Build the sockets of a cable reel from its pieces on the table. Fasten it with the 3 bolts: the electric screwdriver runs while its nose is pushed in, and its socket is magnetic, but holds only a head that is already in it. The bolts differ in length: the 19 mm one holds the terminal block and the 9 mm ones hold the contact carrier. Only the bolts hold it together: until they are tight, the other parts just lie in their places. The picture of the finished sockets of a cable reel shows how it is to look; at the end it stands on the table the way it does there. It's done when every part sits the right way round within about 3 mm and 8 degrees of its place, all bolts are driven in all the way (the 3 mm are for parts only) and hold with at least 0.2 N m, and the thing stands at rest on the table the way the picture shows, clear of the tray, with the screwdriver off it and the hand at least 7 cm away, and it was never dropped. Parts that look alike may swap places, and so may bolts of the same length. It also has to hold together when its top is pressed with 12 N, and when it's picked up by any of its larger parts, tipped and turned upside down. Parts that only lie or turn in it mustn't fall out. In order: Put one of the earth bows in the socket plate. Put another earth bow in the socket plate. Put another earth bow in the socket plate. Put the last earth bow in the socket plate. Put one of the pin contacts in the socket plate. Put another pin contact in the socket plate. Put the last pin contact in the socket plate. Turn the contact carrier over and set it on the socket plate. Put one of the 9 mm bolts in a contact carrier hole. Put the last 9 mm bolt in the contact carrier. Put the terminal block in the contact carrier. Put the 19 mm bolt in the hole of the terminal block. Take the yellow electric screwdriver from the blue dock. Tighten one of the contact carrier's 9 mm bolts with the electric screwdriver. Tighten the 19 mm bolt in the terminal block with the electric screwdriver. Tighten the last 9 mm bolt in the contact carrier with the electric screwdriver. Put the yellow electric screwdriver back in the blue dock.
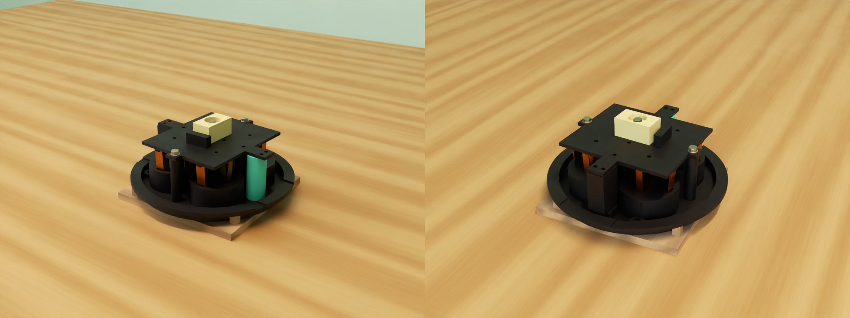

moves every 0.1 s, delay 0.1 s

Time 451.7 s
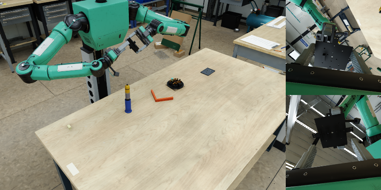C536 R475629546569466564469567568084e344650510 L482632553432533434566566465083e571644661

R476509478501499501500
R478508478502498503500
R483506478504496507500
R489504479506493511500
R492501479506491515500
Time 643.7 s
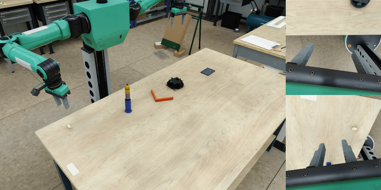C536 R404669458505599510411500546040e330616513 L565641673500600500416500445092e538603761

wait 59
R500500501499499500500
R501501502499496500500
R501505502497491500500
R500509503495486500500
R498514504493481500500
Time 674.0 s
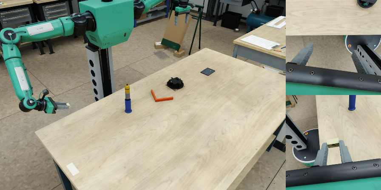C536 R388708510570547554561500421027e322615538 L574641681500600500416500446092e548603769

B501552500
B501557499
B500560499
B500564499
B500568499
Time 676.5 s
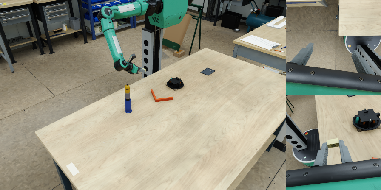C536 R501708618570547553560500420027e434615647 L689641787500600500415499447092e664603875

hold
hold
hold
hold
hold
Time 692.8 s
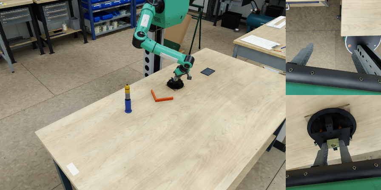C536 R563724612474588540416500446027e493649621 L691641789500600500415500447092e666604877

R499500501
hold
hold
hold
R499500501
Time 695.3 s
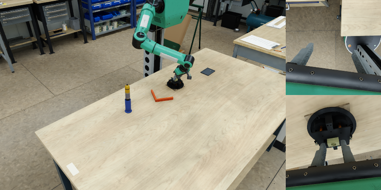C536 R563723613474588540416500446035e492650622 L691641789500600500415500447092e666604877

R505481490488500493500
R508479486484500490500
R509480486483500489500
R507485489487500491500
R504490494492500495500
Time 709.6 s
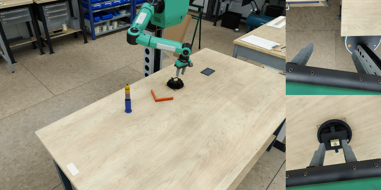C536 R568711605492599512416500446040e483642622 L691641789500600500415500447092e666604877

R513499509495488497500
R519499512493483495494
R525499515492478494500
R528499518491475492495
R528499520492474491500
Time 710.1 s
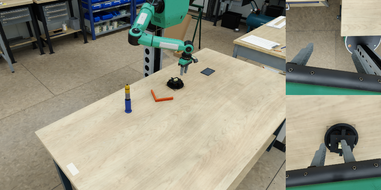C536 R576711610497600501432499426036e486644621 L691641789500600500415500447092e666604877

R527499520493475490500
R529500519494475489500
R530500519495475489496
R530499520496474489500
R530498520497475488500
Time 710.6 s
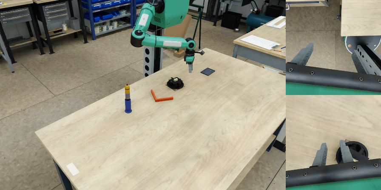C536 R592711620517598492473497404031e490647621 L691641789500600500415500447092e666604877

R530498521498475488500
R529498522500474488497e508504499
R528498523501474488507
R528498523502475487500
R528498524503474488500
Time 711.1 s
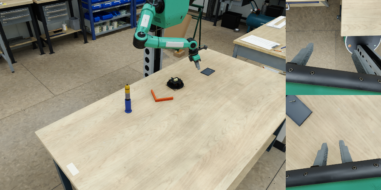C536 R608711632539592503519495402028e495650621 L691641789500600500415500447092e666604877

R527498524504474488496
R528498524505474489500
R526500524506475489500
R525502524506475489500
R521506523507475491500
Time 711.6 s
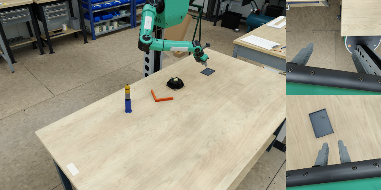C536 R624710645549581531561493421024e504655622 L691641789500600500415500447092e666604877

R520510523507475492500
R519514521508476492503
R518516520508477493500
R517518520509477495500
R516518518509477495496
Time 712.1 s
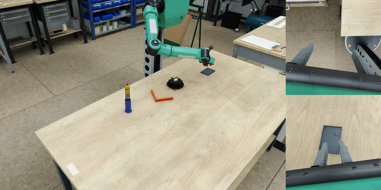C536 R635717656539568562588491454027e521666627 L691641789500600500415500447092e666604877

R515518517509477495500
R515519518509477496500
R514517517509478498500
R511515514508481499500
R508511509506486499500
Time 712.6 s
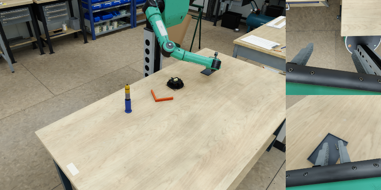C536 R643727665512553584599490492023e549673639 L691641789500600500415500447092e666604877

R504506506503491499500
R501502502501495500500
R499500501
hold
hold
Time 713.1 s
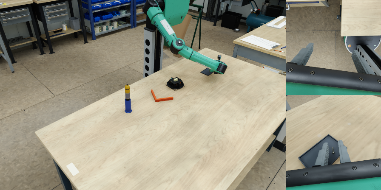C536 R646730668499547588599489507023e564672647 L691641789500600500415500447092e666604877

hold
hold
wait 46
R498499500500500500503
R499500500
R499501500500500500494
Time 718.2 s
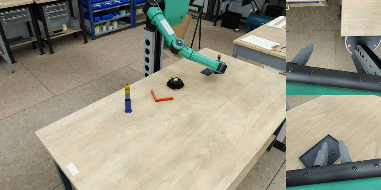C536 R646730668499547588599490507026e563672647 L691641789500600500415500447092e666604877

R499502500
R498503500500499501493
R498504501
R498504501500499501500
R497505500500499501500
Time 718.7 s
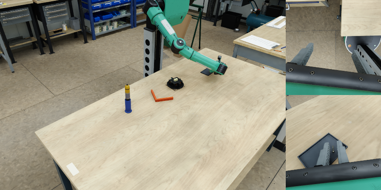C536 R646732668497547588599491508018e565672648 L691641789500600500415500447092e666604877

R498504500500499501496
R498504500500499501500
R498504500
R498503500
R498503500
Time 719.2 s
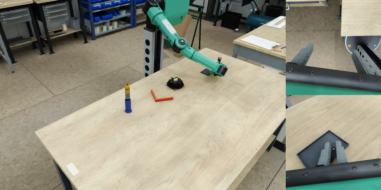C536 R646735668495547588599492510014e569672651 L691641789500600500415500447092e666604877

R498502501
R498502501
hold
R498501500
R498501500
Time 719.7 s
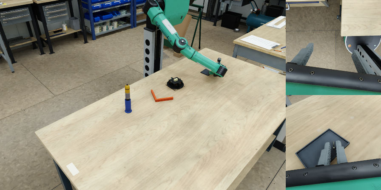C536 R646737668495547588599492510014e570672652 L691641789500600500415500447092e666604877

R498501501
R498499501
hold
hold
R499499500
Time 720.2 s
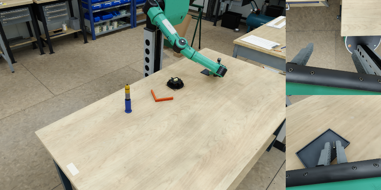C536 R645737668495547588599493510014e570672652 L691641789500600500415500447092e666604877

hold
hold
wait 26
R498499500500500500495
hold
hold
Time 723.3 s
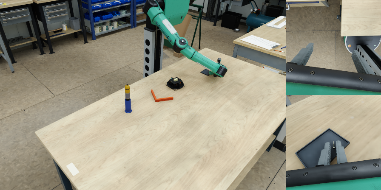C536 R646737668495547588599493510008e570672652 L691641789500600500415500447092e666604877

hold
hold
hold
hold
hold
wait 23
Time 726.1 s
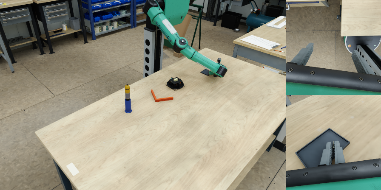C536 R645737668495547588599493510007e570672652 L691641789500600500415500447092e666604877

hold
hold
hold
hold
hold
hold
hold
hold
hold
hold
hold
hold
hold
hold
hold
hold
hold
hold
hold
R499499501500500500497
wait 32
R498498500
R498495500
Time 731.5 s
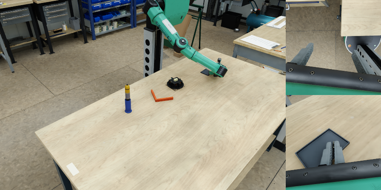C536 R646737668495547588599493510006e570672653 L691641789500600500415500447092e666604877

R498492500
R496487499498499500500
R493482498496499500500
R486477495491498499500
R479473492487496498500
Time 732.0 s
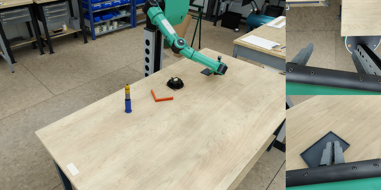C536 R645732668494549587599493511006e565671647 L691641789500600500415500447092e666604877

R472470489482494498500
R468469488478493497500
R466470486477492496500
R465473484477492496500
R462478482476492495500
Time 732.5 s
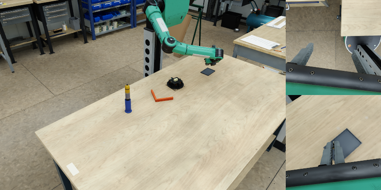C536 R631717662489576564597494523006e544661629 L691641789500600500415500447092e666604877

R458485481477492494500
R455492479477491493500
R454498479477491493500
R454500479477491492500
R455501480479492492500
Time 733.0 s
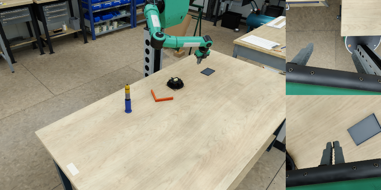C536 R609711651493597524592496540006e522648619 L691641789500600500415500447092e666604877

R457500480481493492500
R461500483483493492500
R465501485485493492500
R469502487487494493500
R469503487487495494500
